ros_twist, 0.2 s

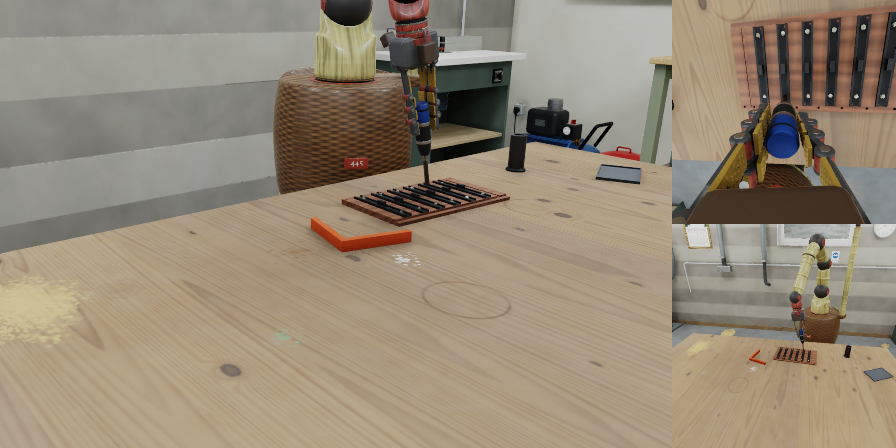R 455 82 154, -8 19 -98, 44 -88 -20, 31. Base. Camera 1772 -334 389, -93 17 -32, 17 98 2

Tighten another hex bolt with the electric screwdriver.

twist: {linear: {x: 0.031, y: -0.064, z: -0.011}, angular: {x: 0.46, y: 0.22, z: -0.02}}
gripper: {position: 0.000}
cmd_vel: {linear: {x: 0.000, y: 0.000}, angular: {z: 0.00}}
